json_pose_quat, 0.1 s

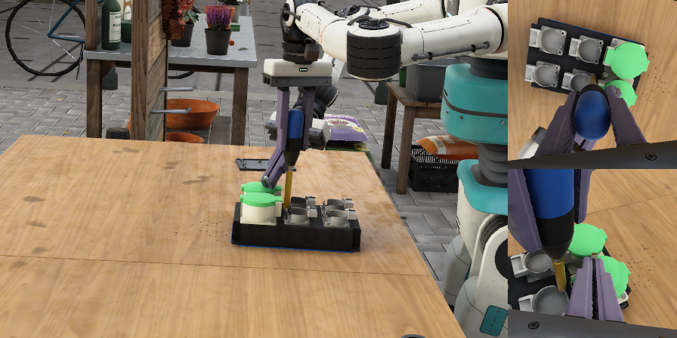R 483 135 867, 32 73 -61, 92 -40 0, 3. L 441 145 953, 1 1 -100, 88 47 1, 36. Base. Camera 337 1789 1363, 10 -96 -27, -99 -12 6
{"right": {"position": [0.483, 0.135, 0.867], "rotation": [0.241, -0.750, -0.491, -0.372], "gripper": 0.003}, "left": {"position": [0.441, 0.145, 0.953], "rotation": [0.001, 0.514, 0.858, 0.004], "gripper": 0.036}, "base": [0.000, 0.000, 0.000]}

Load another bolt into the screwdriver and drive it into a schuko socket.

{"right": {"position": [0.482, 0.132, 0.853], "rotation": [0.234, -0.757, -0.491, -0.361], "gripper": 0.000}, "left": {"position": [0.442, 0.145, 0.954], "rotation": [-0.005, 0.514, 0.858, 0.004], "gripper": 0.026}}
